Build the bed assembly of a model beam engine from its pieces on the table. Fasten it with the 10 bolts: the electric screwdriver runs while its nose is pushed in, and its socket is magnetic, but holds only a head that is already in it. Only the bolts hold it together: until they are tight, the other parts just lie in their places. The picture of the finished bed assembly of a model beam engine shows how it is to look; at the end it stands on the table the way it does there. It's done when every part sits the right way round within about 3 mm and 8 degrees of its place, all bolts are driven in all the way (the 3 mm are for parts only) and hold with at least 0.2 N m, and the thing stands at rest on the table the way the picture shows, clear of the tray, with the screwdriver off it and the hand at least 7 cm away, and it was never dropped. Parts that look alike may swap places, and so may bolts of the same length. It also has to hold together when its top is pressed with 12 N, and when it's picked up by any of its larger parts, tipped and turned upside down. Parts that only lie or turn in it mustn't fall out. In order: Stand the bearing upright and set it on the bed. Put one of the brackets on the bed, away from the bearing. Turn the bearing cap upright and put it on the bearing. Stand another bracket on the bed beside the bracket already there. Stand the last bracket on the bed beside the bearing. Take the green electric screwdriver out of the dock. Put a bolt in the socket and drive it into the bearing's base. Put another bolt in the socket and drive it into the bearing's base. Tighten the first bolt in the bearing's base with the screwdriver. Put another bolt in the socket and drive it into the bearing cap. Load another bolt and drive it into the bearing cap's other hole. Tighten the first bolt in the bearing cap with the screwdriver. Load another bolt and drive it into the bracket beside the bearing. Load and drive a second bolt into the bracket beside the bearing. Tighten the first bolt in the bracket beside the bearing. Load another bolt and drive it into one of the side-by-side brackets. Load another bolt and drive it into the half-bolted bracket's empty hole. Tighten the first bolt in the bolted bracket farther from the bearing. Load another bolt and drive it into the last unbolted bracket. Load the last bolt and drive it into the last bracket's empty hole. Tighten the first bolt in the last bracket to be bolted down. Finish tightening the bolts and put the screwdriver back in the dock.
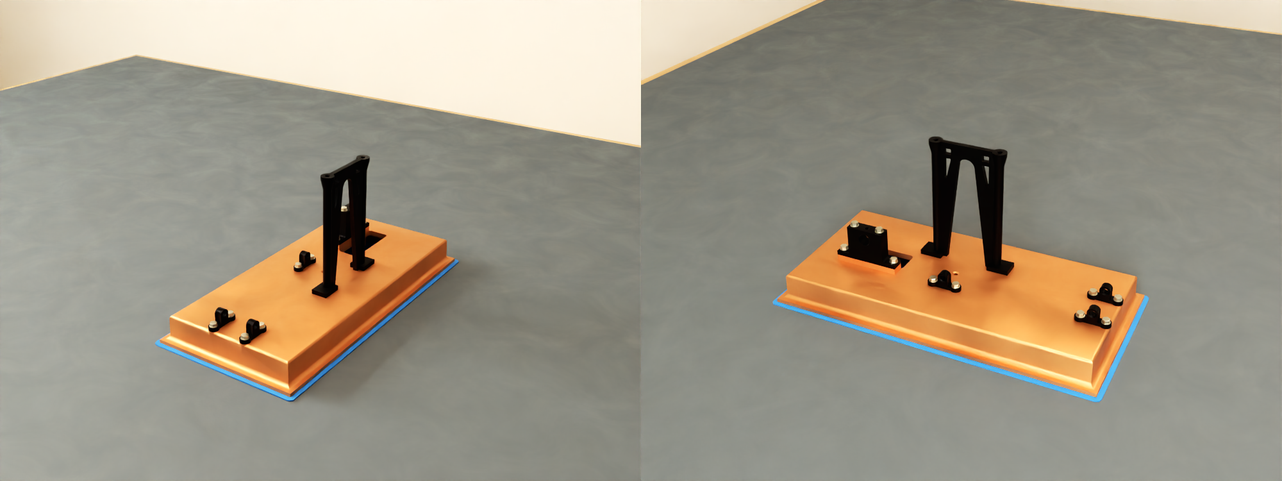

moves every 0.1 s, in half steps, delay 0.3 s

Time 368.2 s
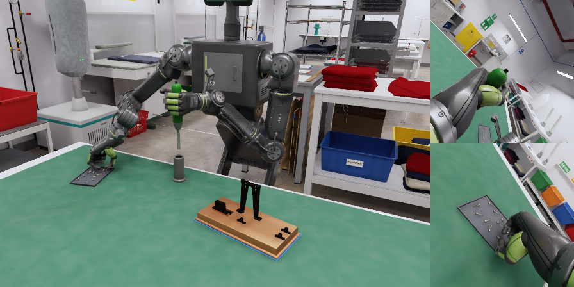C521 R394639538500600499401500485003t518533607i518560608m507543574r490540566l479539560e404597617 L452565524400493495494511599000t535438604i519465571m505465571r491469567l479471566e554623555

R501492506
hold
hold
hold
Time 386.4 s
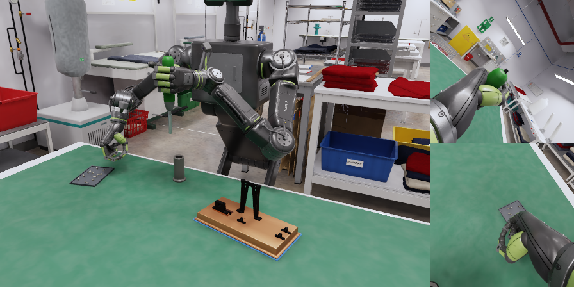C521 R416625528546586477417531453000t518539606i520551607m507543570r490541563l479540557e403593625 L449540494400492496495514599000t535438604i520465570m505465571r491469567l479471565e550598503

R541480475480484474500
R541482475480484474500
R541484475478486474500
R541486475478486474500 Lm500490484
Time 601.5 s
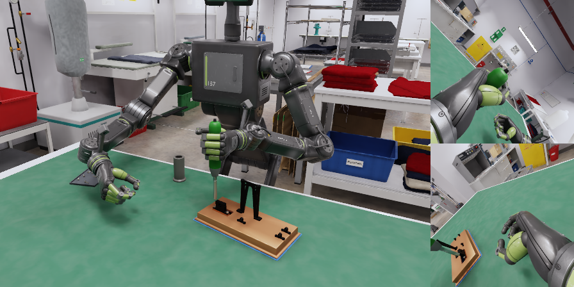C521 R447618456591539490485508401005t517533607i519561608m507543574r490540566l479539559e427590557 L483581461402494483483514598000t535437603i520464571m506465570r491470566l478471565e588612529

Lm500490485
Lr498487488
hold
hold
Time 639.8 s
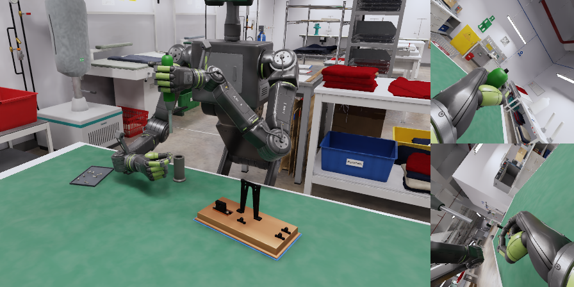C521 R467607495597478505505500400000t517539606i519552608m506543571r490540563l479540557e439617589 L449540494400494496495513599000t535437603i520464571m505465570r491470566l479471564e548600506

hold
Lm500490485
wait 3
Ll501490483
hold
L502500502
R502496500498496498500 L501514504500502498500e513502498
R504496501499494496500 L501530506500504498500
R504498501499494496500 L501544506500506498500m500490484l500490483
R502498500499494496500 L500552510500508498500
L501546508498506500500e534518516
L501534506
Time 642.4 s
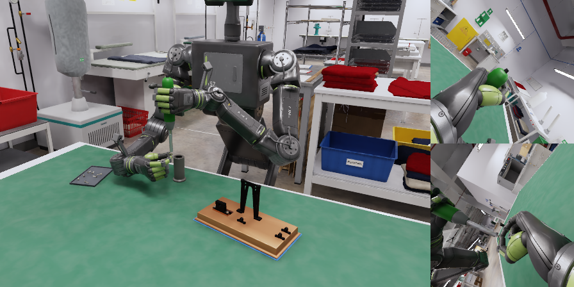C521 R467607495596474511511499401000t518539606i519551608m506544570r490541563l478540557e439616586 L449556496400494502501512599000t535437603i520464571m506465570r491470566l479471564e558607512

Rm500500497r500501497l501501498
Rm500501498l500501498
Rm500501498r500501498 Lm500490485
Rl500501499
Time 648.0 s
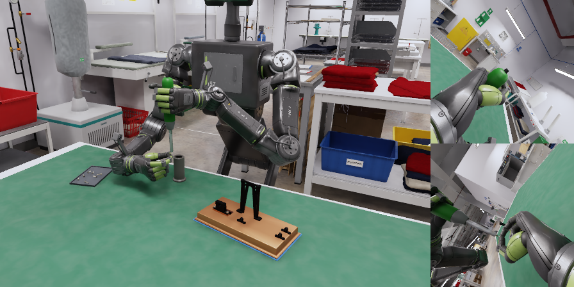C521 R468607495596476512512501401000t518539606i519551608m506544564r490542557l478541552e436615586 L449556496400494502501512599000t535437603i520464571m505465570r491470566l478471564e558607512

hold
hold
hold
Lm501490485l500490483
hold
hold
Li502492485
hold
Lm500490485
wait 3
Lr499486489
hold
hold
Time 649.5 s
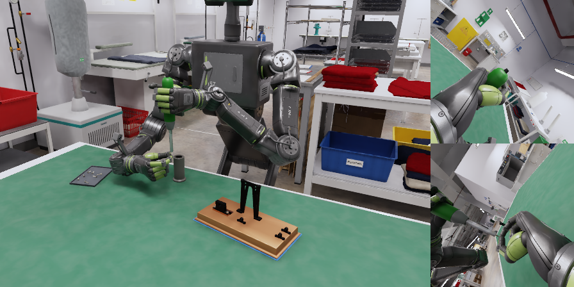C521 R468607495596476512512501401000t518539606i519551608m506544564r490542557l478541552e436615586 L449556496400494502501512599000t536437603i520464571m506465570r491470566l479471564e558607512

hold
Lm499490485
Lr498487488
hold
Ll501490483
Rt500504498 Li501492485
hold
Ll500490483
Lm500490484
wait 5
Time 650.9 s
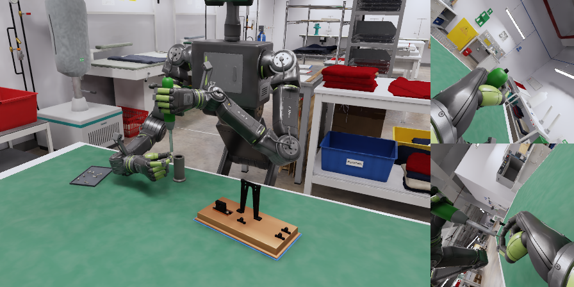C521 R468607495596476512512501401000t518539606i519551608m506544564r490542557l478541552e436615586 L449556496400494502501512599000t535437603i520464571m505465570r491470566l479471564e558607512

Lm500490485
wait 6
Ll499490483
Lm501490485
hold
hold
hold
Ll500490483
Lr499487488
Lm500490484
hold
hold
hold
Lr498487488
hold
Lm500490485
hold
hold
hold
hold
hold
Lm499490485
hold
hold
hold
hold
hold
Lm500490484
Ll501490483
hold
hold
Ll500490483
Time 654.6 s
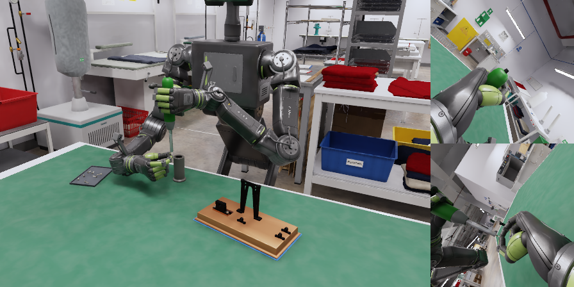C521 R468607495596476512512501401000t517539606i519551608m506544564r490542557l478541552e436615586 L449556496400494502501512599000t535437603i520464571m505465570r491470566l479471564e558607512

Lm500490485
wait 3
Rt501504498 Lr499486488
Lm501490485
Li502493485
hold
hold
R502500502
Rt500502499i500498499 Lm500490485
Rt500499500i500501500
Rt500497500i500503500
Rt500494501i500505500
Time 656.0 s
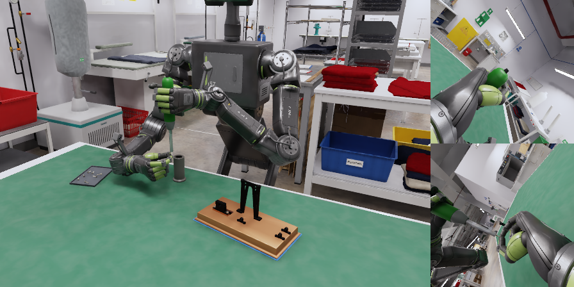C521 R468607495596476512512501401000t518539606i519551608m506544564r490542557l478541552e436615586 L449556496400494502501512599000t536437603i520464571m506465570r491470566l479471564e558607512

Rt500494500i499509500m500499503r500499502l500499502
Rt500497500m500500506r500499504l500499504 Lm499490485
Rm500500506l500499503 Ll499490483
R500498500m500500506r500497504l501498503
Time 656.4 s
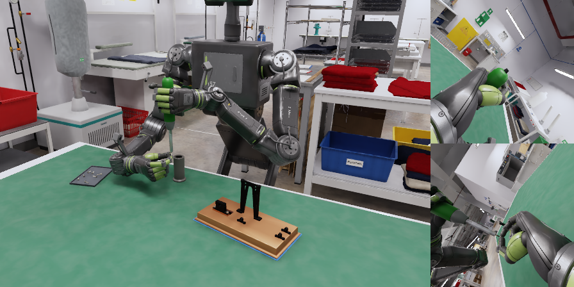C521 R468607495596476512512501401000t518536606i519553607m506544564r490542557l478541552e436615586 L449556496400494502501512599000t536437603i520464571m506465570r491470566l479471564e558607512

R490504498m500500505r500499505l501498503 Li501492485
R475512493500500502500
R466512475500502512500r500501503 Ll500490483
R466506451502506523500m500500501l500500502
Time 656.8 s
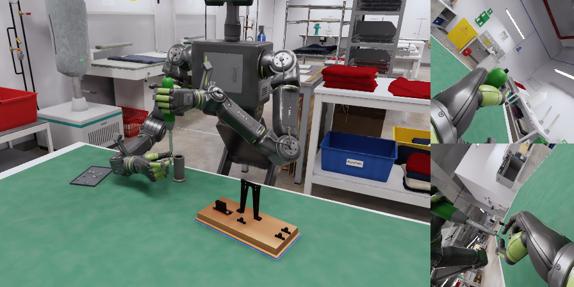C521 R467608495596476512512501401004t517533606i518561608m506544571r490540562l478539556e436615586 L449556496400494502501512599000t536437603i520464571m505465570r491470566l478471564e558607512

R471500438505508529500r500500501 L514500490500498498500m500490484r498487488
R475496435506508534500 L529504477500496498500
R479494435506508534500l500501501 L548510460498494500500e556492492
R479496435504508531500 L564516449498492500500
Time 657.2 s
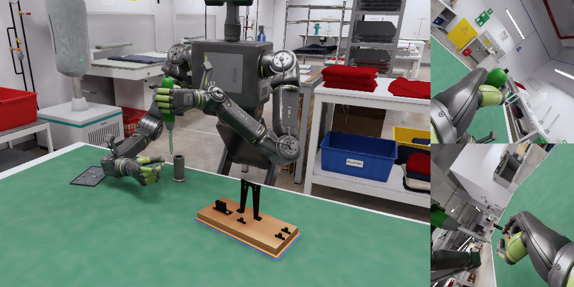C521 R460610487599487509510503401004t517533606i518561608m506544574r490540565l479538558e431608577 L449556496400494502501512599000t535437603i520464571m505465570r491470566l478471564e559607512

R479496435504508531500 L572518440500492498500
R481492436506508534500 L573516434500492500500e580482498
R483492440504508531500 L571516434498492500500
R484494444503508527500 L571520436500490498500
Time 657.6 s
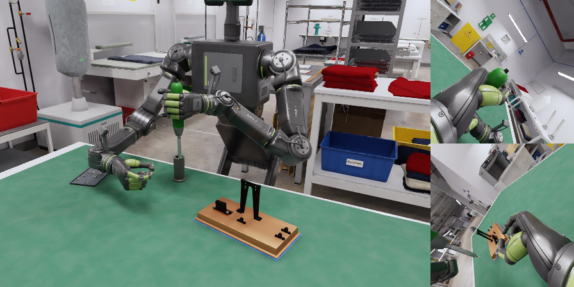C521 R454611472599511504503509400004t517533606i518561608m506544574r490540566l479539560e427598565 L460560485400494496496513599000t535437603i520464571m505465570r491470566l478471564e573606512

R488496457504506523500 L571520436500490498500m501490485e565480510
R493498470503504517500 L568518437500492500500
R497498485501502508500 L564522440500492500500
R499498496 L558526448498492498500
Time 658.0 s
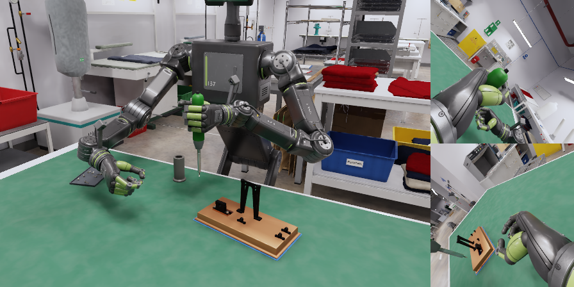C521 R451611459595530500496512401004t517533606i518561608m506544574r490540566l479539560e426588556 L474564471401494491490512599000t535437603i520464571m505465570r491470566l478471564e586603513

L539528466498494498500
L517530487e500520524
L502522498m500490485
L500506502500498498500
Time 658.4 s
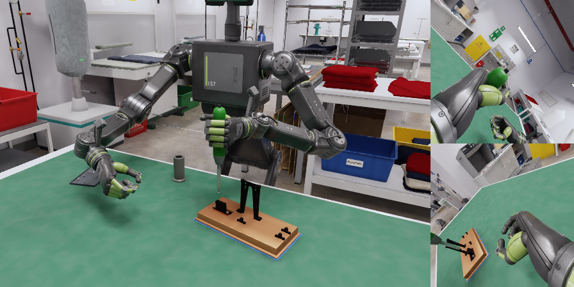C521 R449612455593537499493513401004t517533606i518561608m506544574r490540566l479539560e428583551 L488569457401493485484513598000t535437603i520464571m506465570r491470566l478471564e597601518

hold
L499496504
hold
Ll501490483
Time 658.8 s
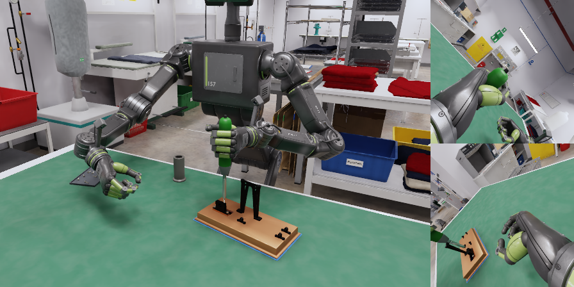C521 R449612455593537499493513401004t517533606i518561608m506544574r490540566l479539560e428583551 L491574455402493483483513598000t535437603i520464571m506465570r491470566l478471564e596604522

Lr499486489
hold
Lm500490485l500490483
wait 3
Lr498487488
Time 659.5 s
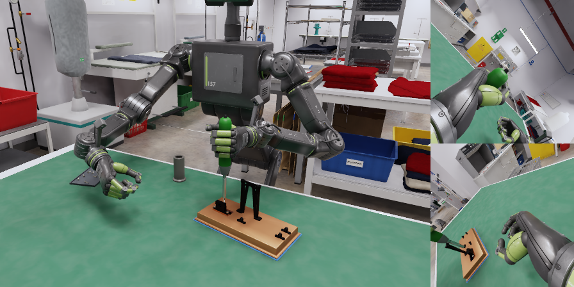C521 R449612455593537499493513401004t517533606i518561608m506544574r490540566l479539560e428583551 L491574455402493483482513598000t535437603i520464571m506465570r491470566l479471564e596605522

Lm499490485
Li501493484
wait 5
Lm500490485
hold
Li502492485
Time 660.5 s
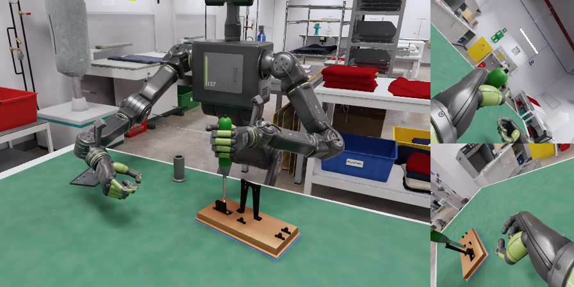C521 R449612455593537499493513401004t517533606i518561608m506544574r490540566l479539560e428583551 L491574455402493483482513598000t535437603i520464571m505465570r491470566l479471564e596605522

hold
L499496506
L499498508l499490483
L499500506m500490484
L499502504
Ll500490483
Li501492485
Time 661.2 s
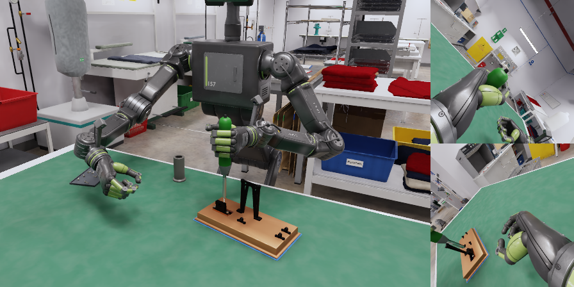C521 R449612455593537499493513401004t517533606i518561608m506544574r490540566l479539560e428583551 L491575456402493483482513598000t536437603i520464571m505465570r491470566l479471564e596605522

hold
Lm501490485
hold
hold
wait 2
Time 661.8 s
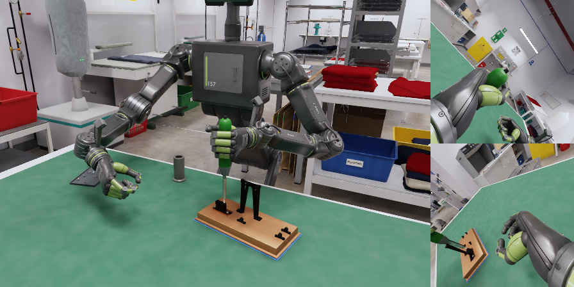C521 R449612455593537499493513401004t517533606i518561608m506544574r490540566l479539560e428583551 L491575456402493483482513598000t535437603i520464571m506465570r491470566l478471564e596605523

Lm500490485
hold
hold
hold
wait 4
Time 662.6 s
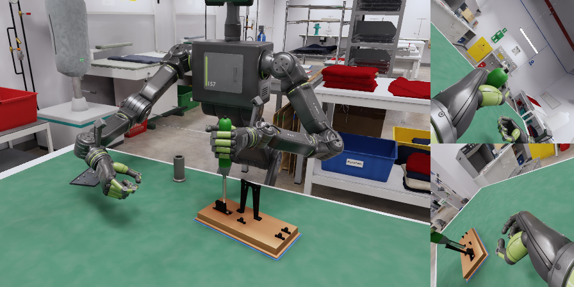C521 R449612455593537499493513401004t517533606i518561608m506544574r490540566l479539560e428583551 L491575456402493483482513598000t535437603i520464571m506465570r491470566l478471564e596605523

hold
Lm500490485
hold
L499498504
L499502504l501490483
L501504504
Lm499490485
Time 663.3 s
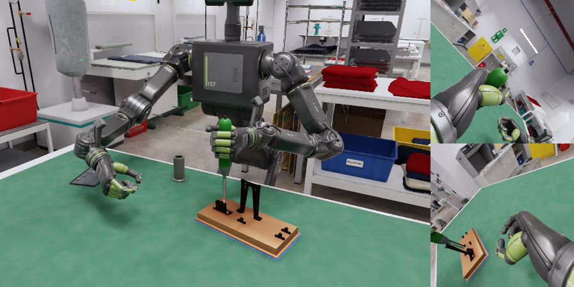C521 R449612455593537499493513401004t517533606i518561608m506544574r490540566l479539560e428583551 L491575456402493483482513598000t535437603i520464571m506465570r491470566l478471564e596605523

Ll500490483
hold
Lr499486489
hold
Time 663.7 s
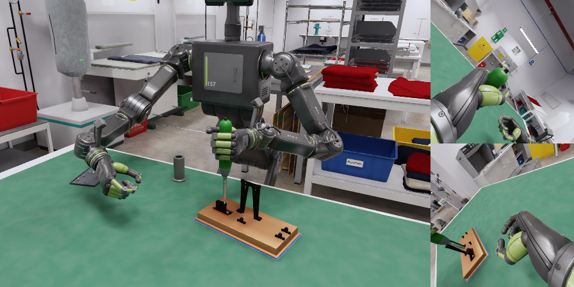C521 R449612455593537499493513401004t517533606i518561608m506544574r490540566l479539560e428583551 L491576456402493483482513598000t535437603i520464571m505465570r491470566l479471564e596606524

hold
Lm500490484
hold
hold
hold
hold
Lm500490485r498487488
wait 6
L497498504m501490485
L497502504
L500504502i502492486l499490483
L500502502
hold
L499498504m500490485l500490483
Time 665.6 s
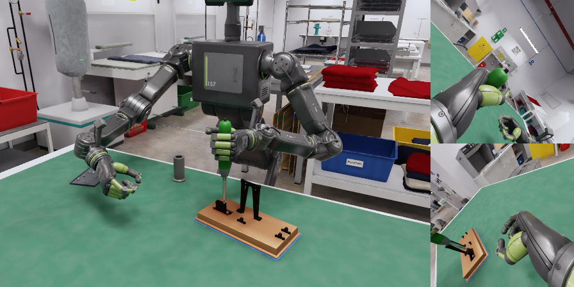C521 R449612455593537499493513401004t517533606i518561608m506544574r490540566l479539560e428583551 L491577456402493483482513598000t535437603i520464571m506465570r491470566l479471564e596606524

L500500502
L500500502
L499500504
hold
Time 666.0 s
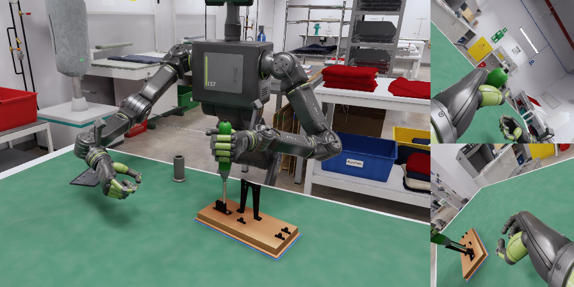C521 R449612455593537499493513401004t517533606i518561608m506544574r490540566l479539560e428583551 L491578456402493483482513598000t536437603i520464571m506465570r491470566l479471564e595607525

Li501492485
L500498502r499486488
Lm500490485
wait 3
L495500503m499490485
L493502503
L496504501
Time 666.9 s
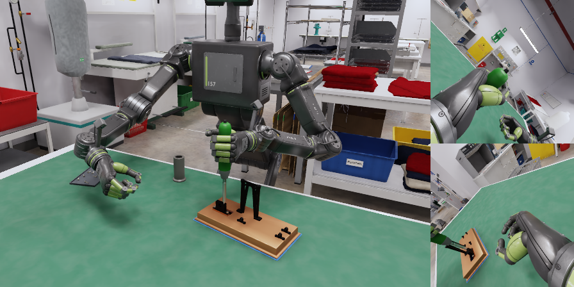C521 R449612455593537498493513401004t517533606i518561608m506544574r490540566l479539560e428583551 L491578456402494483482513598000t535437603i520464571m506465570r491470566l479471564e595607525

L498504502
L498504502
L500504502
L500504502
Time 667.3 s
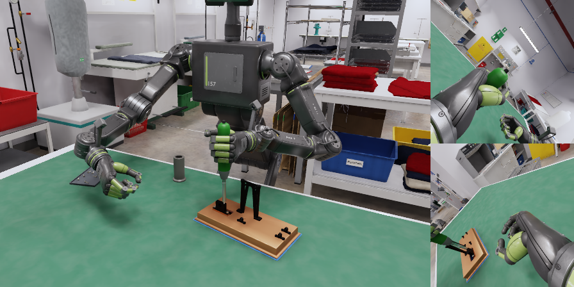C521 R449612455593537498493513401004t517533606i518561608m506544574r490540566l479539560e428583551 L490579456402495483483513598000t535437603i520464571m505465570r491470566l479471564e595607524

Lm500490484
hold
Lr498486488
L500504500
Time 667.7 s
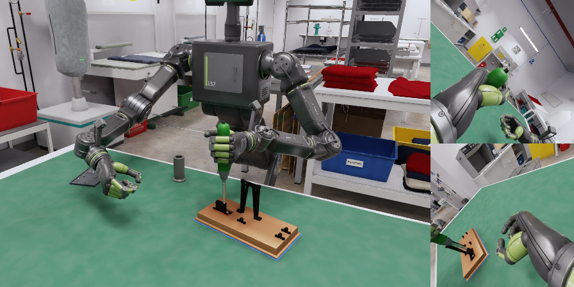C521 R449612455593537498493513401004t517533606i518561608m506544574r490540566l479539560e428583551 L490579456402495483483514598000t535437603i520464571m505465570r491470566l479471564e595607524

hold
L500504502
hold
hold
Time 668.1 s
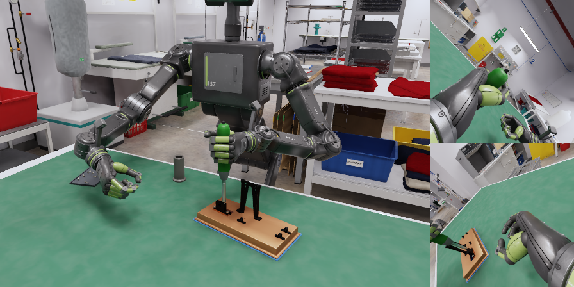C521 R449612455593537498493513401004t517533606i518561608m506544574r490540566l479539560e428583551 L490579456402495483483513598000t535437603i520464571m505465570r491470566l479471564e595607524

hold
hold
Ll501490483
Lm500490485
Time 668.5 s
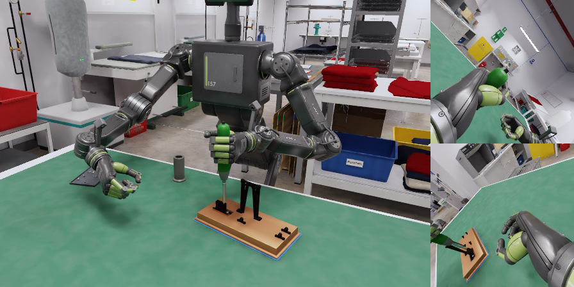C521 R449612455593537498493513401004t517533606i518561608m506544574r490540566l479539560e428583551 L490579456402495483483513598000t535437603i520464571m505465570r491470566l479471564e595607525

hold
Ll500490483
hold
hold
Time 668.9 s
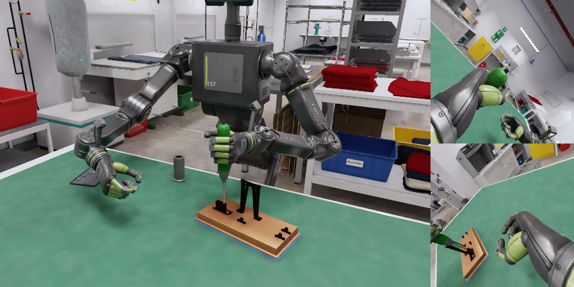C521 R449612455593537499493513401004t517533606i518561608m506544574r490540566l479539560e428583551 L490579456402495483483513598000t535437603i520464571m505465570r491470566l479471564e595607525

hold
hold
hold
hold
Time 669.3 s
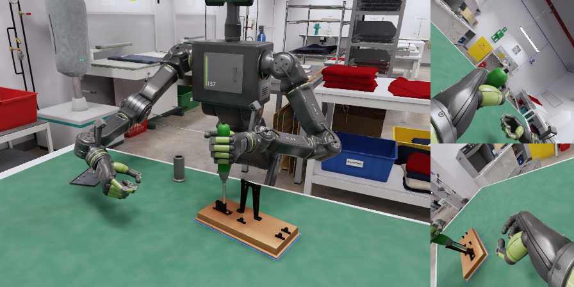C521 R449612455593537498493513401004t517533606i518561608m506544574r490540566l479539560e428583551 L490579456402495483483513598000t535437603i520464571m505465570r491470566l479471564e595607525

hold
hold
hold
hold
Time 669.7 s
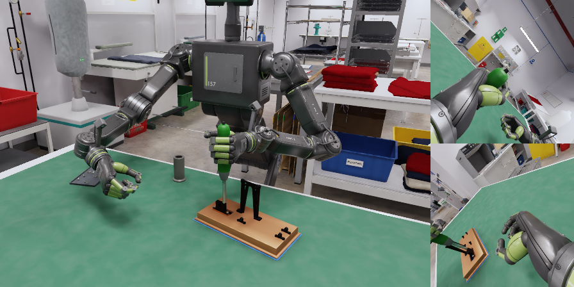C521 R449612455593537498493513401004t517533606i518561608m506544574r490540566l479539560e428583551 L490579456402495483483513598000t535437603i520464571m505465570r491470566l479471564e595607525

hold
Ll499490483
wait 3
Ll500490483
hold
R497498508500500502500 L500500502
R484500523500500510500 L502496502
R466506541501500518500e456524549 L503492505
R450510560499500526500 L503492505m501490485
R442512573500500535500 L503490505
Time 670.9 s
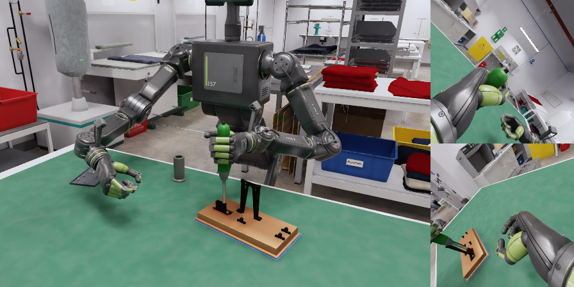C521 R449612455593538499493513401004t517533606i518561608m506544574r490540566l479539560e427583552 L490579456402495483483513598000t535437603i520464571m505465570r491470566l479471564e595607525

R435512578499500536500 L501488504
R433512577499498536500 L501484504
R435514576500498535500 L499484504
R440516574500500535500 L500486502m500490484
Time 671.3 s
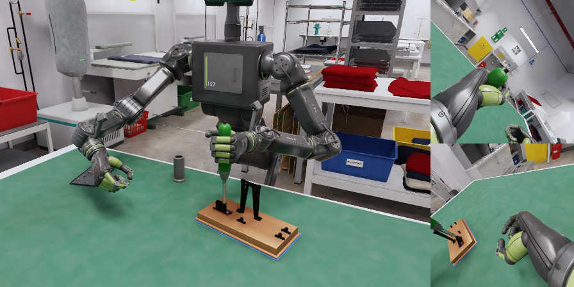C521 R439615467583556498490512401004t517533606i518561608m506544574r490540566l479539560e416589566 L491579456402494483482513598000t535437603i520464571m506465570r491470566l479471564e595607525

R440518572501500537500 L500484500
R440518574501498537500 L502482500
R442514575500498535500e464478573 L502482502
R441514577499500536500 L502484502
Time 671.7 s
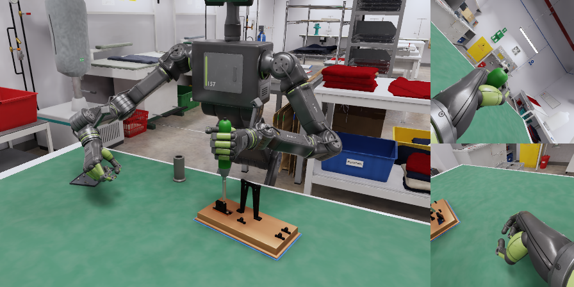C521 R422620486561579498486508401004t517533606i518561608m506544574r490540566l479539560e402589587 L491576456402493483482513598000t535437603i520464571m506465570r491470566l479471564e596606523

R441516577501500537500 L500488502
R441520577501500537500
R441520577499498536500 L502496502m500490485
R442520575500498535500
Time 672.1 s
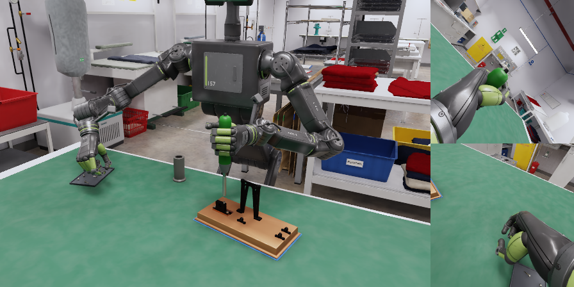C521 R408625502537593499485505401004t517533606i518561608m506544574r490540566l479539560e396584605 L491573456402493483482513598000t535437603i520464571m506465570r491470566l479471564e596604522

R447520568500500533500
R455522557501500527500
R473526534501500516500
R491526515
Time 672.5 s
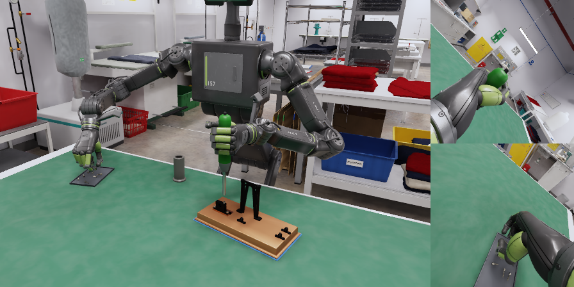C521 R394630519511599499484501401004t517533606i518561608m506544574r490540566l479539560e393578621 L491573456402493483482513598000t535437603i520464571m506465570r491470566l479471564e596604522

R499516504 Lm499490485
hold
hold
hold
